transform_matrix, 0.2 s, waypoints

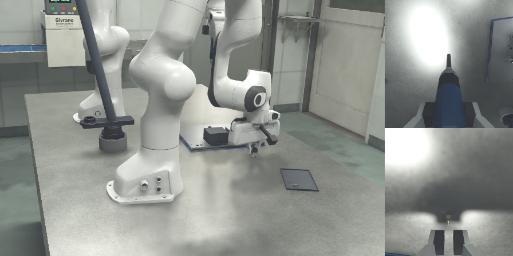R 448 -226 26, 0 -1 -100, -99 -17 0, 10. L 508 272 320, 0 0 -100, -20 -98 0, 30. Camera -304 -1487 591, 36 88 -32, 93 -37 3
right matrix: 0.169 -0.986 -0.002 0.448 -0.986 -0.169 -0.005 -0.226 0.005 0.003 -1.000 0.026; gripper: 0.010
left matrix: 0.981 -0.196 0.001 0.508 -0.196 -0.981 0.000 0.272 0.001 -0.001 -1.000 0.320; gripper: 0.030

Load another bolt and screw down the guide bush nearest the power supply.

right matrix: 0.162 -0.987 0.000 0.448 -0.987 -0.162 -0.005 -0.226 0.005 0.001 -1.000 0.023
left matrix: 0.981 -0.196 0.000 0.508 -0.196 -0.981 -0.002 0.272 0.001 0.002 -1.000 0.321; gripper: 0.000
